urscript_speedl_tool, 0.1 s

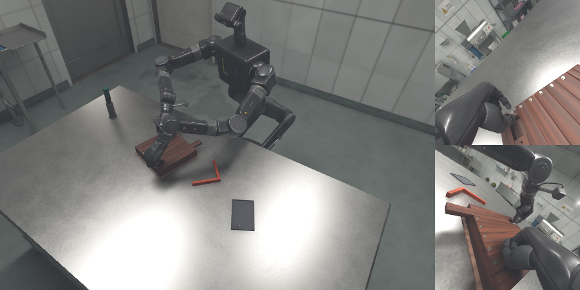R -253 1021 1148, -1 93 -36, -7 -36 -93, 0, tips 34 68 98, 21 43 63, 5 40 64, -10 38 59, -22 37 55. L -288 999 943, 0 100 0, 76 0 65, 4, tips 15 -33 125, 16 -61 126, 7 -44 74, -10 -40 66, -21 -39 59. Base. Camera 1059, 0 68 73, 100 -1 0

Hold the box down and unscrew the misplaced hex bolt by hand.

speedl(in_tool([0.000, 0.000, 0.000, 0.00, 0.00, 0.00]), a=5) # right
rq_move(255) # right
set_thumb([0.000, 0.000, 0.000]) # right
set_index([0.000, 0.000, 0.000]) # right
set_middle([0.000, 0.000, 0.000]) # right
set_ring([0.000, 0.000, 0.000]) # right
set_little([0.000, 0.000, 0.000]) # right
speedl(in_tool([0.005, 0.002, 0.016, 0.00, 0.00, 0.00]), a=5) # left
rq_move(244) # left
set_thumb([0.000, 0.000, 0.000]) # left
set_index([0.000, 0.000, 0.000]) # left
set_middle([0.000, 0.000, 0.000]) # left
set_ring([0.000, 0.000, 0.000]) # left
set_little([0.000, 0.000, 0.000]) # left
set_base([0.000, 0.000, 0.00])
